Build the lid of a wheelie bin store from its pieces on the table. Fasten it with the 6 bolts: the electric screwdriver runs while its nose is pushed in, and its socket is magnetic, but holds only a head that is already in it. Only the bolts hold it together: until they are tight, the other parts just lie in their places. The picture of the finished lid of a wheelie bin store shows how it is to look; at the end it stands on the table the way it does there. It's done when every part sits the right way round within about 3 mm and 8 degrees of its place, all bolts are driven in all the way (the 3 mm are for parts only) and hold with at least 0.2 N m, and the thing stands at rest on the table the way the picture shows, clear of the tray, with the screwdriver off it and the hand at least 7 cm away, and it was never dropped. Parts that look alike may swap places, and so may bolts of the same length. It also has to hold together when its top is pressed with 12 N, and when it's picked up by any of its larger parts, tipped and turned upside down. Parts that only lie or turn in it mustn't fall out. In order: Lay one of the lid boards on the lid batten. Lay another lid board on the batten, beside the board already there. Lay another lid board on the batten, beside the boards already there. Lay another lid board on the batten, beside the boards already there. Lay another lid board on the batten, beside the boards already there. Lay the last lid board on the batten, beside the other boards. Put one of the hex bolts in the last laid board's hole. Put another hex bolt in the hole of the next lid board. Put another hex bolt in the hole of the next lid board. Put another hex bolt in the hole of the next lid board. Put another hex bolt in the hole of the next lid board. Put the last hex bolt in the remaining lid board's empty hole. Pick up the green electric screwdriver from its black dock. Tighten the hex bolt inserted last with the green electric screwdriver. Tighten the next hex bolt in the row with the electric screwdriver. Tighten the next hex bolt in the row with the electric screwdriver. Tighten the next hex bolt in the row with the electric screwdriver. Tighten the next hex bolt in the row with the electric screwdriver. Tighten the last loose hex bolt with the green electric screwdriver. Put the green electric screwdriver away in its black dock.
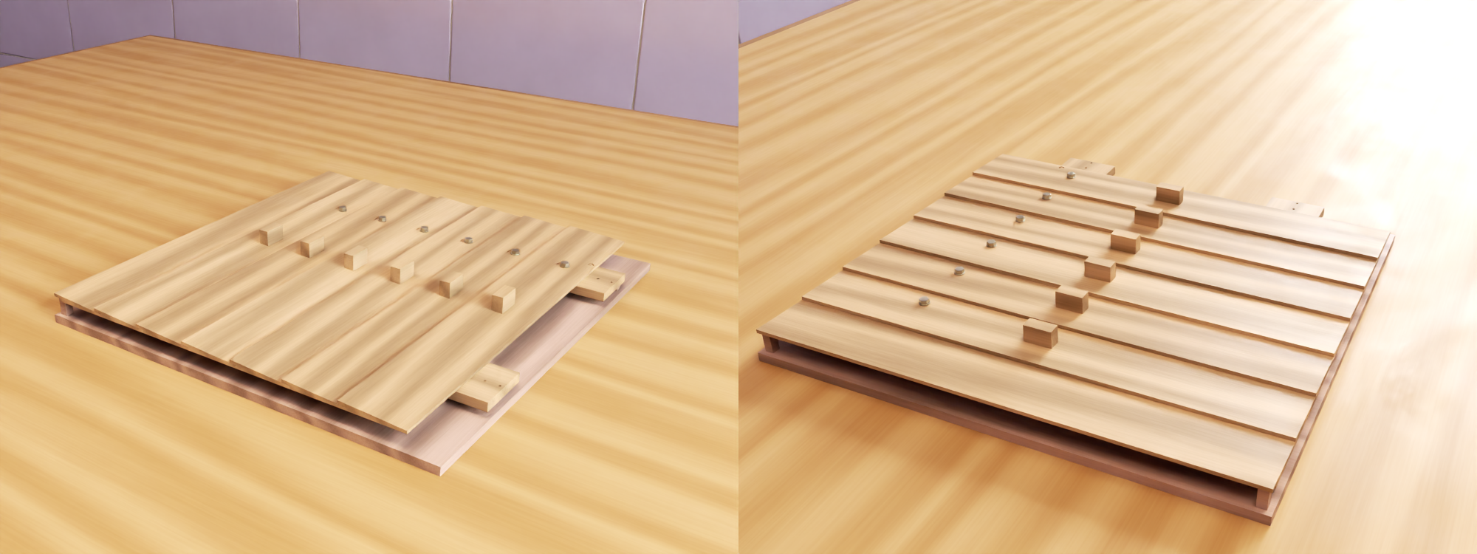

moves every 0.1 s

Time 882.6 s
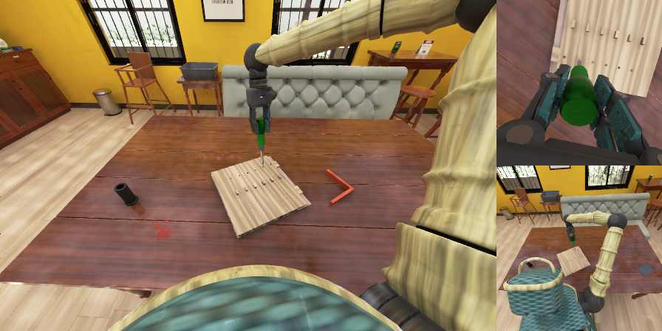C544 R509585395509597478406501467036e592491334

R501505498
R499503498500500500500
R499502499
R500502499
R501502499
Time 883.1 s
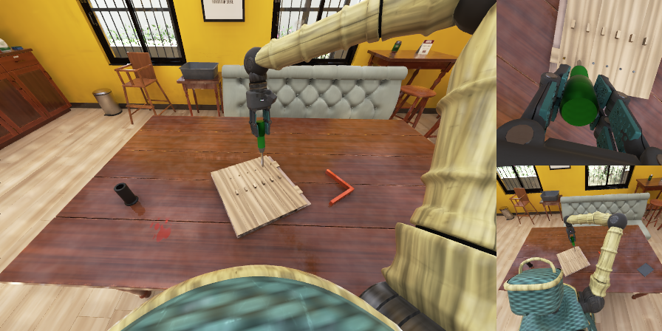C544 R509587394509597478406501467036e592492334

R500501499
R500500500
R500500499
R501499497501500501500
R502498494503500501500
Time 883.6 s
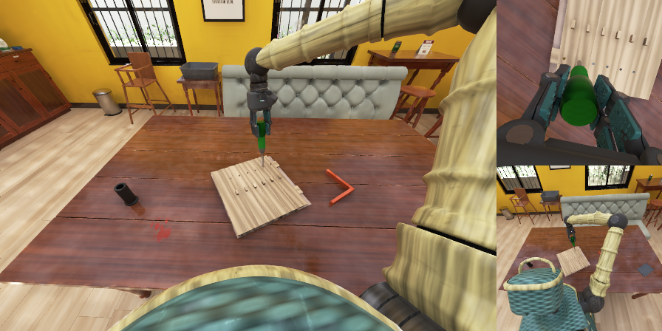C544 R510587394508598480406501467036e592492334

R503497490505501502500
R504497488507501503500
R506497487508500504500e522496484
R506496487508500504500
R506496488507501503500
